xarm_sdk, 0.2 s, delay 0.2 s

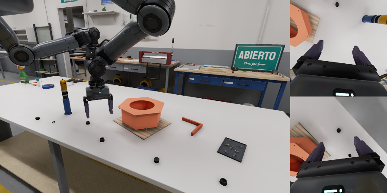R 224 -227 915, 0 0 -100, -77 64 0, 94. L 463 -2 1062, 0 0 -100, 0 100 0, 94. Base. Camera -255 -680 1221, 86 40 -33, 43 -90 2
right.set_servo_cartesian([224.1, -227.3, 914.5, -180.0, 0.0, -130.0])
right.set_gripper_position(850)
left.set_servo_cartesian([463.3, -1.5, 1062.0, -179.9, 0.0, -179.9])
left.set_gripper_position(850)
base.move(0.0, 0.0, 0.0)

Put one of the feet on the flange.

right.set_servo_cartesian([224.8, -227.4, 848.7, -180.0, -0.1, -129.9])
right.set_gripper_position(346)
